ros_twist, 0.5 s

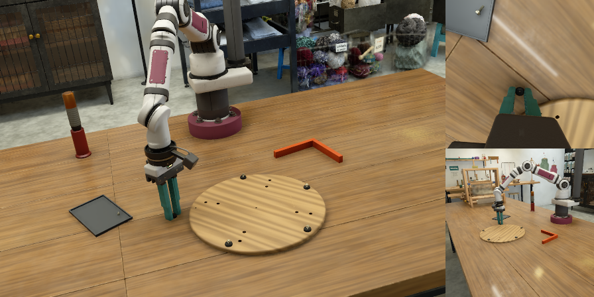R 440 -212 13, 0 1 -100, -58 81 1, 15. Camera 1395 -280 634, -88 19 -45, 25 96 -10

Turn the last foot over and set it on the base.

twist: {linear: {x: -0.002, y: 0.023, z: 0.027}, angular: {x: 0.00, y: 0.00, z: 0.00}}
gripper: {position: 0.013}
